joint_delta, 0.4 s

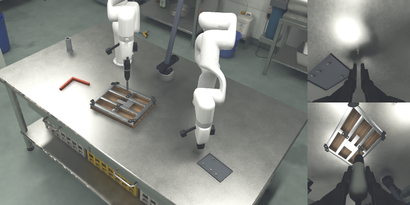R joints 41 -9 6 119 1 69 89, 351 -11 1034, 1 1 -100, -67 -74 -1, 31. L joints 33 5 -61 147 6 32 -80, 392 518 816, -3 2 -100, -74 -67 0, 9. Camera 1370 961 1989, -60 -46 -66, -63 78 3

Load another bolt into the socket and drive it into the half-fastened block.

R500500500492500508500469 L549531471482378533618501
